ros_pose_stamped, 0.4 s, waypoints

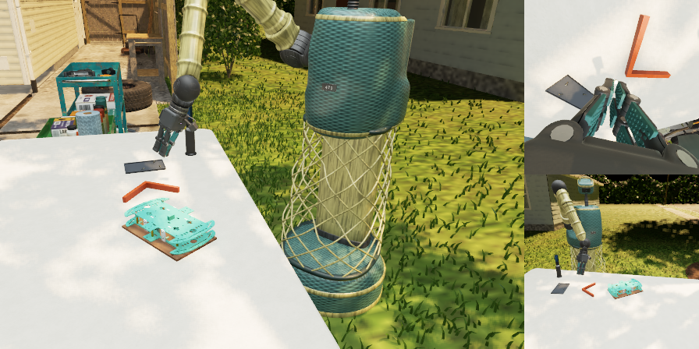R 746 -359 124, 25 -33 -91, 97 13 22, 6. Base. Camera 1633 642 599, -77 -50 -40, -56 83 3
pose: {position: {x: 0.7463, y: -0.3586, z: 0.1236}, orientation: {x: 0.659, y: 0.722, z: -0.037, w: 0.210}}
gripper: {position: 0.0063}
base: {forward: 0.0000, left: 0.0000, turn_left: 0.000}

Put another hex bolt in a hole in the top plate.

pose: {position: {x: 0.8027, y: -0.2610, z: 0.1225}, orientation: {x: 0.803, y: 0.592, z: 0.018, w: 0.065}}
gripper: {position: 0.0004}
